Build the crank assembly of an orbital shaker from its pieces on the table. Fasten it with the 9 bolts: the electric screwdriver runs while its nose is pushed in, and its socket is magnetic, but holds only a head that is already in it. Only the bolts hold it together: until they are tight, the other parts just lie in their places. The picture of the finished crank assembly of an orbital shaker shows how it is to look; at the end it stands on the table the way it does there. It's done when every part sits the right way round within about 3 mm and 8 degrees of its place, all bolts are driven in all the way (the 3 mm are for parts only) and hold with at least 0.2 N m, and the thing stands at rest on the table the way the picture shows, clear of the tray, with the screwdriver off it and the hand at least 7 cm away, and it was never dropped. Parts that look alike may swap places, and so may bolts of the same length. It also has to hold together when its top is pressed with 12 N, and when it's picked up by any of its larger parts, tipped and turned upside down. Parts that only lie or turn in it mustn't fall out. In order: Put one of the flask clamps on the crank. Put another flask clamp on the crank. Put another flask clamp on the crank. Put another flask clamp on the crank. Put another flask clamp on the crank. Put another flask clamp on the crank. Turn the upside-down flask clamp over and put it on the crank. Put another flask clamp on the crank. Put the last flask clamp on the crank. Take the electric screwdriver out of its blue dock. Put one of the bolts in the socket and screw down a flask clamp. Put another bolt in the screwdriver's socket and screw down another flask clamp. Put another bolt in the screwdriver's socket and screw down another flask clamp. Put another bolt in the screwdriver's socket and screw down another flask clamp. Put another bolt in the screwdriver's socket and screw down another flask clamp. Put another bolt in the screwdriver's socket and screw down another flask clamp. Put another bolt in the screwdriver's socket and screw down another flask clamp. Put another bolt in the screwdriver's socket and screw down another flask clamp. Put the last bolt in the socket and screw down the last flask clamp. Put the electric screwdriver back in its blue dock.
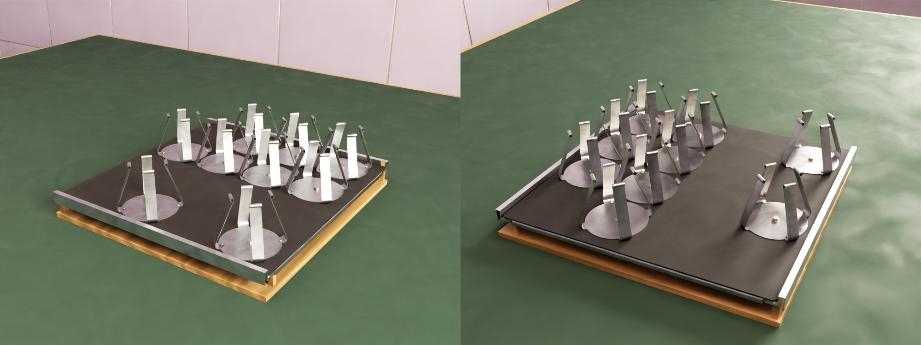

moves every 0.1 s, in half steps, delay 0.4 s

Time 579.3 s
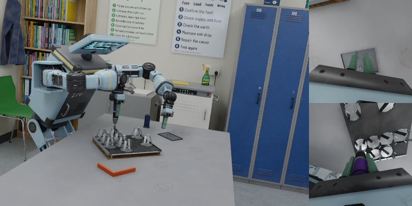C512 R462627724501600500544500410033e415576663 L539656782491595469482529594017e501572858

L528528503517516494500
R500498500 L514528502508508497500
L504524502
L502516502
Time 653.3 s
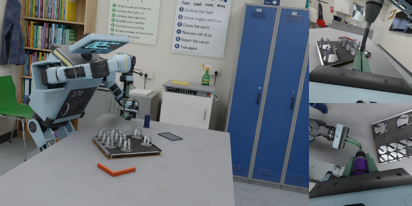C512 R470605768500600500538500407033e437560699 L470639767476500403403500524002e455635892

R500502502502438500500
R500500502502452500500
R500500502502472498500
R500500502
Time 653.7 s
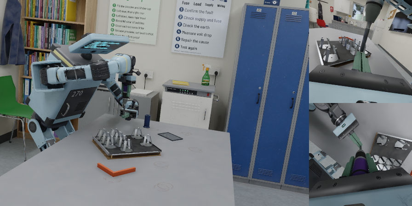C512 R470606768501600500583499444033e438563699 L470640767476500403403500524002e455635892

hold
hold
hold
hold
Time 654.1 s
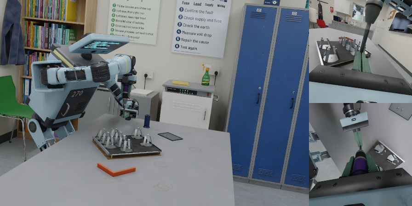C512 R470606768500600500597500475033e438564699 L470639767476500403403500524002e455635892

L500500500500500500515
L500500500500500500507
hold
L498500498
hold
hold
R500498500
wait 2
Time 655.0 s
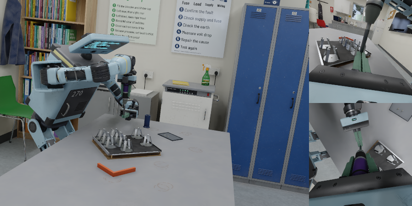C512 R470606768500600500597500477033e438564699 L470639767476500403403500524002e455636892

R500494500
R500488500
R500482500
R500480502
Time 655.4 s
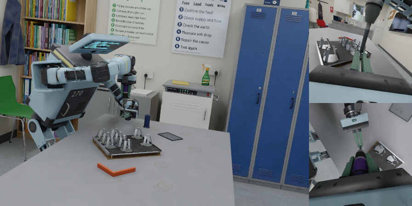C512 R470606768501600501597499477033e438565699 L470639767476500403403500524007e455636892

R500482502
R500488500
hold
hold
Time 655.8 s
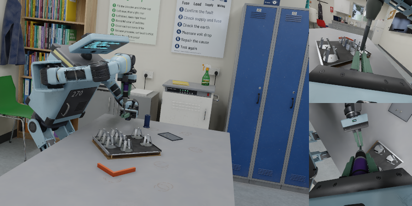C512 R470604768501600501597499476033e438564699 L470639767476500403403500524007e455636892

hold
hold
hold
hold
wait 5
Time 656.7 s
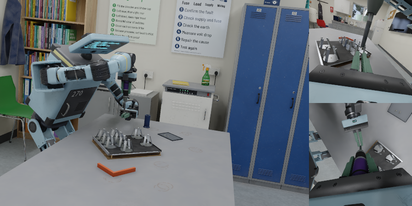C512 R470602768501600501597499477033e438562699 L470639767476500403403500524007e455636892

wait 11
R497498494500502500500 L502500504
R494498483500506500500 L505500513
R490500465500512500500e486494466 L510502521502500502500
R484502446500520500500 L517502528507500507500e502476520
R479506425500528500500e468502432 L527506527516498516500
R476512411500532502500 L536514520527496527500e544450521
R479504403500534500500e447502419 L545510511534496534500
R478514399500536502500 L546520503542494541500e572436502
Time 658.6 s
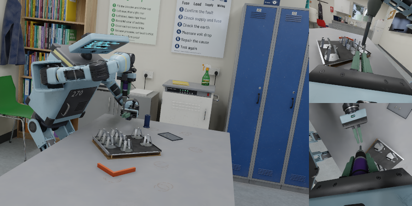C512 R469602764501600501596499472033e436562696 L471639769476500403403499524007e454634893

R479504405500536500500e440502427 L550514500546488542500
R476512409500536502500 L546524501547484546500
R480500409498536498500 L552512500546480542500e550456482
R479518405500536502500e434516442 L550520500547476544500
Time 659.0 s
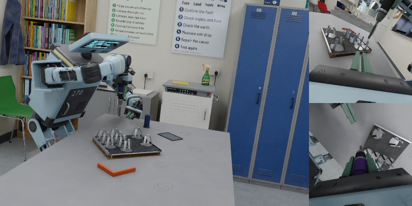C512 R464605746501600501587500451033e428565679 L478642774476514404405477520007e462623897

R481514407500534502500 L555514498546472542500e542480471
R482508411500532500500e433508454 L555512498544470537500
R481518423500528500500 L552520500546468538500
R483518438498524498500 L558514503544464535500
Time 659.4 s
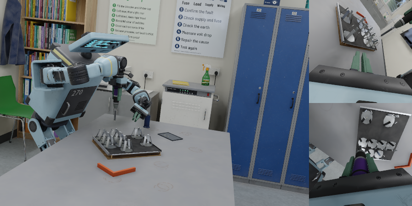C512 R459606726501600500570499429033e414567664 L489646774478539411416445496007e475611894

R485538458500516502500 L554522504544462533500
R492542479500508502500 L554518502543460529500
R497546492 L554514500541456527500
R498546498 L554514500541454525500
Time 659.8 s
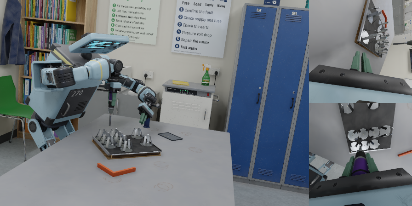C512 R455609707501600501551500414033e400569654 L501649773482562424439432459007e483607887

R498540498 L554512502542452521500
R500532500 L550512504540452517500
R500522502 L550512506539450513500
R500510500 L554514506539448511500
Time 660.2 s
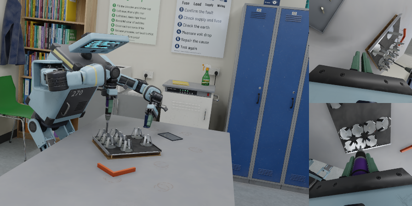C512 R453619700501600500544500410033e395575651 L513653774486580442473441424007e490606877

R498504500 L554514504539446509500
L552514504538446504500
R500498500 L548516506534448500500
L544516505529454497500
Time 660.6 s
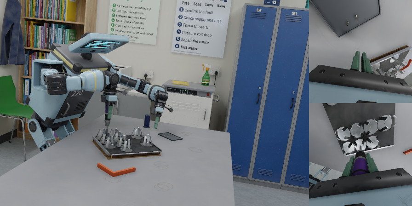C512 R453626700501600500545500410033e394579651 L524656775492593464510465407007e496604864

L534520504520466498500
L520526504514478498500
L512524503508488499500
L506520501
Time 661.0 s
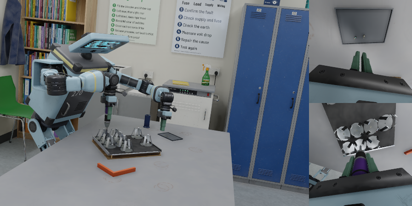C512 R453627700501600500545500410033e394579651 L535659776497599489548492413007e500602850

L502512500
hold
hold
hold
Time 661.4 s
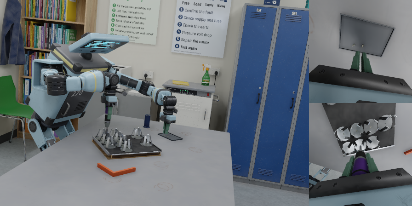C512 R453627700501600500545500410033e394579651 L540664777499600501564501423007e501602842

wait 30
R500500500 L498500502500506500500
R498502500 L495502507500518500500
R498504502 L490502513500534500503
R500508502e500496500 L484500520500552500500
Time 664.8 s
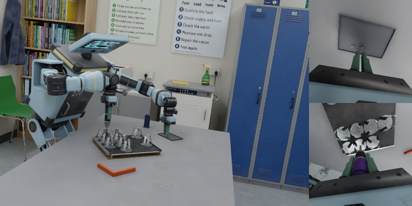C512 R453627700501600500545500410033e394579651 L541665777499600501564501423007e501603841

R502510502 L481500524500562500500
R504506502 L481498526500566500500
R502504502 L481498522500560500503
R498502500 L484500516500546500500
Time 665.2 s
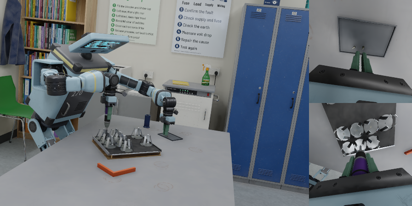C512 R453628700501600500545500410033e394579651 L540665778499600501553501415010e501603843

R494500497 L491504509500530500500
L496502504
R500498496
hold
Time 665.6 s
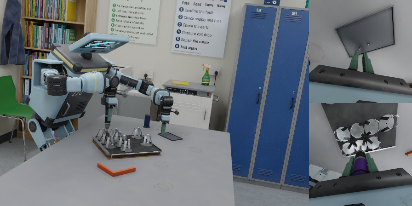C512 R453630701501600500545500410033e394579651 L536665783500600501509501400013e500602850

R502500500
R502500504
R499500506
R497500506
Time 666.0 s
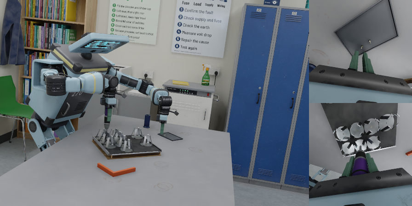C512 R453630700501600500545500411033e393580650 L534665784500600501495501400013e500602852

R496500502
R498500498
R500500496
R504498496
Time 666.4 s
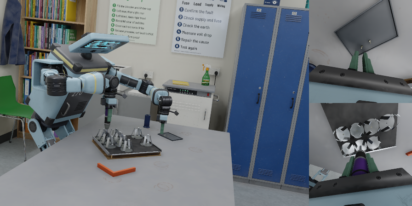C512 R453630701501600500545500410033e394580651 L534665784500600501496501400013e500602852

R506498499
R502498502
hold
R498500502
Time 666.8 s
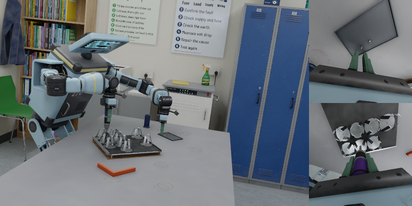C512 R453631701501600500545500411033e394580651 L534665784500600501496501400013e500602852

R496500500
R498500498
hold
hold
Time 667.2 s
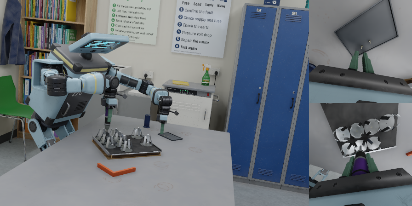C512 R453631701501600500545500411033e394580651 L534665784500600501496501400013e500602852

hold
hold
hold
hold
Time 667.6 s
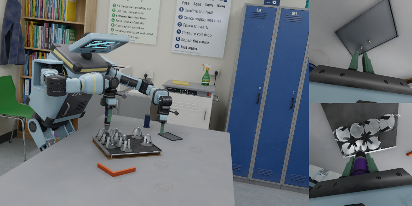C512 R453631701501600501545500411033e394580651 L534665784500600501496501400013e500602852

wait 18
L502500500
R500502500 L506502501500498500500
R500504500 L510506501500496500500
R502508498 L516508500500494500500
R502510498 L522510501500492500500
R502512498 L520510500500494500500
R502512500 L514510500500496500500
R500510500 L506510499
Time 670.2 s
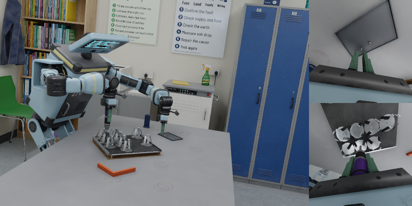C512 R453631701501600500545500410033e394580651 L535666785500600501497501400013e500602852

R498510500 L502510498
R496510500
L500504500
hold
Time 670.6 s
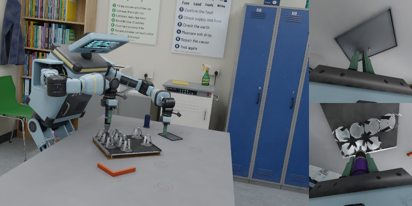C512 R453632701500600501545500410033e394581651 L539668785499600501502501400013e500603849

hold
R498508498
hold
hold
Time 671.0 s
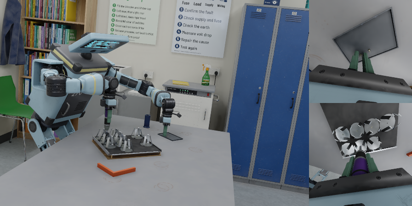C512 R453632701501600500545499411033e394581651 L539669785500600501502501400013e500603849

R498510496
hold
hold
hold
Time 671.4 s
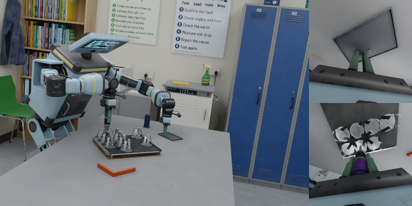C512 R453632701501600500545500411033e393581651 L539669785500600501502501400013e500603849

R498510496
hold
R500510496
hold
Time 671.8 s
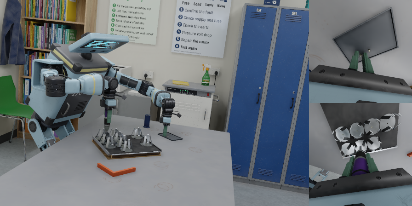C512 R453632700502600501545500411033e393581650 L539669785500600500502500400013e500603849

R502508498
hold
R502510498
R502510498
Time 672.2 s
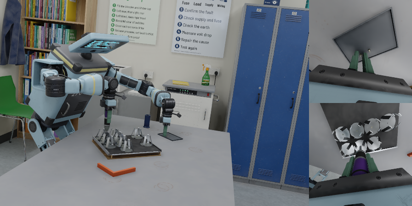C512 R453632700501600501545501410033e393581650 L539669785500600500502500400013e500603849

R502508500
R502508500
hold
R500508500
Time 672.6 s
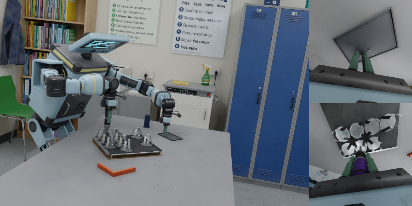C512 R453632700501600501545501410033e394581651 L539669785500600500502500400013e500603849

hold
R498510500
hold
hold
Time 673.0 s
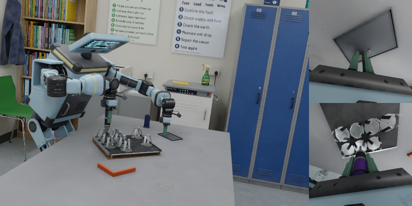C512 R453633701500600500545500410033e394581651 L539669785500600501502501400013e500603849

R500510498500502500500
hold
hold
R500510498
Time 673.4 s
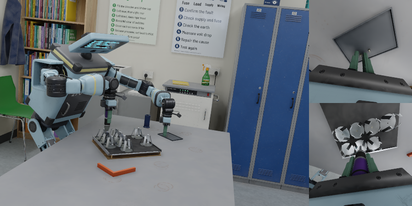C512 R453633701501600500545500411033e394581651 L539669785500600501502501400013e500603849

hold
hold
hold
hold
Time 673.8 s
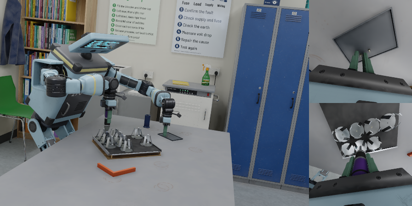C512 R453633701501600500544500410033e394581651 L539669785500600500502500400013e500603849

hold
hold
hold
L500504500500500500487
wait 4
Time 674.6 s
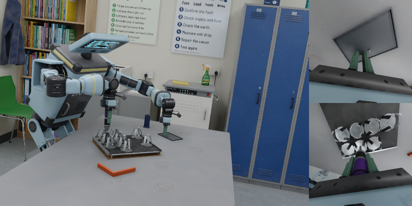C512 R453633701501600501544500410033e394581651 L539669785500600500502500400013e500603849

R500504498 L502500500
R500498498 L502496500
R498488498 L504492502
R498478498 L505488505
R498458498 L505492509
R502442500 L505498511
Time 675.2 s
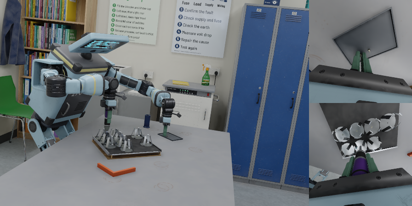C512 R453632701501600501544500410033e394581651 L539669785500600500502500400006e500603849

R502432500 L505504507
R500428498e502462504 L504508500
R500440498 L500508498
R502458500 L500506500
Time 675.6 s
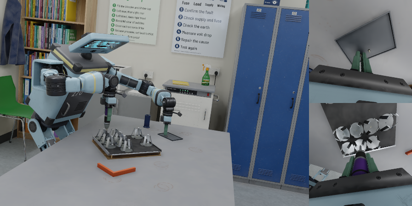C512 R453628700501600500544500410033e394579651 L541667785500600500502500400006e500603850

R502480500 L498508502
hold
hold
hold
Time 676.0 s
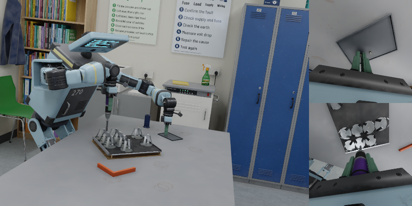C512 R453615700501600500544500410033e394572651 L541668786500600500502500400006e500602850

hold
hold
L500500502500500500515
L500500500500500500507
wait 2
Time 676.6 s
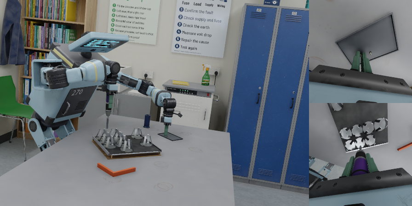C512 R453611700501600500544500410033e395571652 L541669786500600500502500400006e500602850

hold
L500496502
L500492502
L498486502
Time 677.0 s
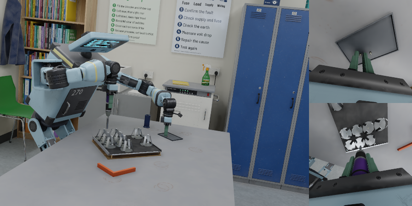C512 R453611700501600500544500410033e395571652 L541669786500600500502500400013e500602850

L492482499500500500497
L484486498500500500506
L476494497
L474500501
L479500504
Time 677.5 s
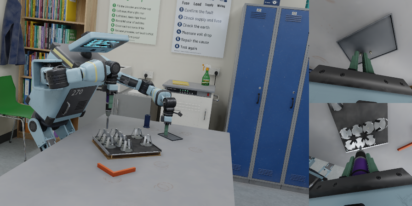C512 R453611700501600500544500410033e394571652 L541667786500600501502501400013e500602850

L490500503
hold
L498502500
hold
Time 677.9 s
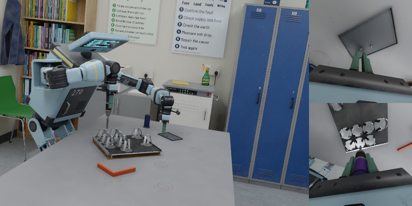C512 R453611700501600500544500410033e394571652 L537665786500600500502500400009e500601853

hold
hold
hold
hold
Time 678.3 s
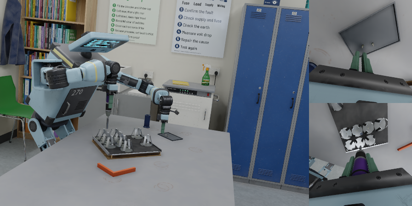C512 R453611700501600500544500410033e394571652 L535665786500600501502501400009e499601854

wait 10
L504502500
L506506499
L508510499
L510512501
L510510501500502500500
L508510501
L504510500
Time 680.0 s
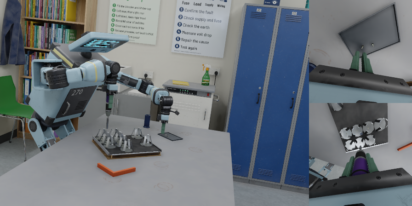C512 R453611700501600500544500410033e395571652 L536666786500600501502501400009e499602853

L502508500
hold
L500504500
hold
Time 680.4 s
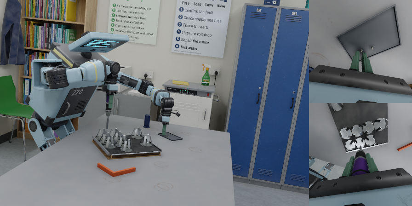C512 R453611700501600500544500410033e394571652 L538668786500600501501501400009e499602852

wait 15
L500504500500500500491
hold
hold
R500498502
R501498506 L500502502
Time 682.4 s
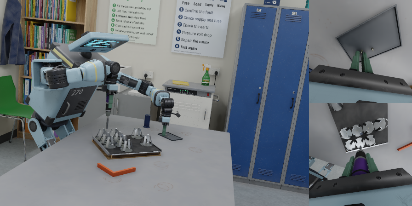C512 R453611700501600500544500410033e394571652 L538669786500600500501500400009e499603852

R502496516500504500500 L500496502
R508492533500510500500 L498488502
R514486556500516500500 L498474500500502502500
R521482577500522500500 L492468499496506502500
